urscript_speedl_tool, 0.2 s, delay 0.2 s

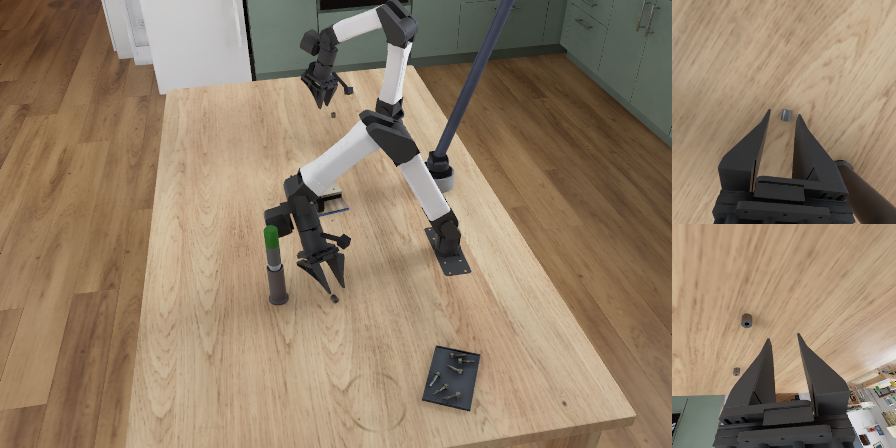R -78 995 2005, -31 95 10, -62 -12 -78, 34. L -39 1022 1117, 26 88 -39, -85 2 -52, 34. Camera 1064, -2 60 80, 100 4 0

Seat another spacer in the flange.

speedl(in_tool([0.025, -0.073, 0.035, 0.13, -0.09, -0.04]), a=5) # right
rq_move(139) # right
speedl(in_tool([-0.004, 0.005, 0.003, -0.01, 0.03, 0.01]), a=5) # left
rq_move(138) # left
